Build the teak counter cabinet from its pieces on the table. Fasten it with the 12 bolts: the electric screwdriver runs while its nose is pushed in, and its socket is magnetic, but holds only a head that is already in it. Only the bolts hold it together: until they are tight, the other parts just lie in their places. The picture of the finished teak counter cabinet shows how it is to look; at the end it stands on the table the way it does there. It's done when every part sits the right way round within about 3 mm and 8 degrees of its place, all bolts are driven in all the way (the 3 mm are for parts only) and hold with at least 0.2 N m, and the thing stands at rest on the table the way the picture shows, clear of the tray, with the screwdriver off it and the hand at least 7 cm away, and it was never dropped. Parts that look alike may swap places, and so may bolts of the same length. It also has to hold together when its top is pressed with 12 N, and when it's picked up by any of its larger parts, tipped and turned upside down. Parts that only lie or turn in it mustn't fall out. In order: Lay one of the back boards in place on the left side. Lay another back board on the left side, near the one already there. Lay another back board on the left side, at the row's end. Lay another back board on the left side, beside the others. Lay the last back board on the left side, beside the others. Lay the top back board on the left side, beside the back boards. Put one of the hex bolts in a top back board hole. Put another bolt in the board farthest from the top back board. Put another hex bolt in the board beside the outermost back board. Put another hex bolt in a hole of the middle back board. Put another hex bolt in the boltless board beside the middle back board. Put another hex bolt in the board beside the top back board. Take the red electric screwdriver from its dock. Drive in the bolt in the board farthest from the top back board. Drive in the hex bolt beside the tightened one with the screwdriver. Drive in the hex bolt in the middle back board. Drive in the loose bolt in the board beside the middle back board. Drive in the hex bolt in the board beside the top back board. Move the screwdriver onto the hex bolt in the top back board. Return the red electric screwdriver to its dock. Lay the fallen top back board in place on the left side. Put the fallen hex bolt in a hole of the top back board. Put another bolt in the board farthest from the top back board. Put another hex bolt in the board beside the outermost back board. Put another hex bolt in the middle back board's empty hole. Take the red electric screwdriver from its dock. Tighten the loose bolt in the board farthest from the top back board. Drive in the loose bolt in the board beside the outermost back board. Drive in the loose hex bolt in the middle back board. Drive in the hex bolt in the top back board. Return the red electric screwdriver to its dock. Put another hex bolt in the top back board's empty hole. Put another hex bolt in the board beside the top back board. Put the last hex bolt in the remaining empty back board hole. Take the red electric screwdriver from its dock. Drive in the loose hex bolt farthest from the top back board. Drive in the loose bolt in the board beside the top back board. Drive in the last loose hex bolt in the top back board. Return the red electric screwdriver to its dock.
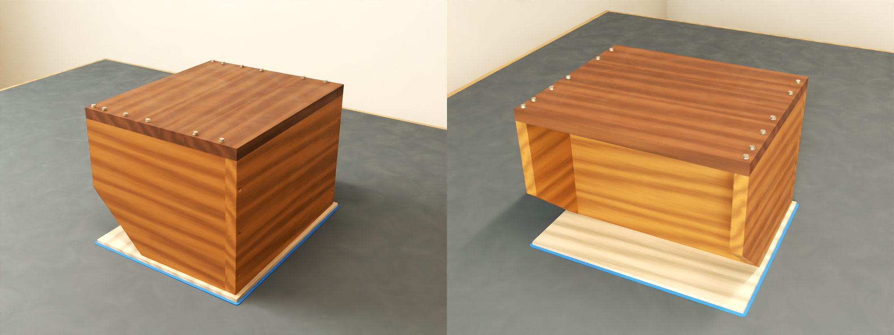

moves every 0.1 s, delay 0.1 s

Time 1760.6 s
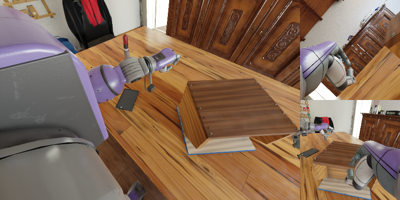C553 R584574267451584523506477597001t518535607i518559608m506543574r490540566e593570167 L524586361542574553433565463001t518465606i518441608m506457574r490460566e420581301 E544552

L460532500481485497500
L461530497482486498500
L461529494482486499500
L460528493483486499500
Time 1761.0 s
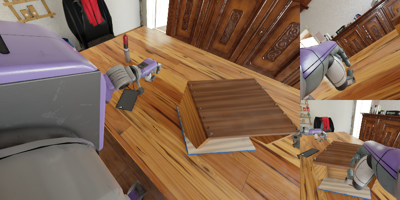C553 R584574267451584523506477597001t518535607i518559608m506543574r490540566e593570167 L506600361535585539447552433001t518465606i518441608m506457574r490460566e414584288 E544552

L460527492483486499500
L460527491483486500500
L459527490484486500500e488494478
L461525488485487501500
